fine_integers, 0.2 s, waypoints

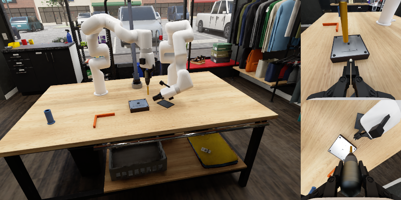R 402 46 254, 0 0 -100, 73 68 0, 36. L 398 104 65, -8 -93 -37, -100 9 0, 2. Camera 1522 -112 629, -88 14 -45, 17 98 -4
40212,4621,25351,12525,28796,-59,3579,39818,10404,6499,14019,-15369,9512,199

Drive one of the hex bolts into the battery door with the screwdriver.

39970,6930,24926,11387,29172,-7,0,39823,10405,6501,14013,-15364,9513,0
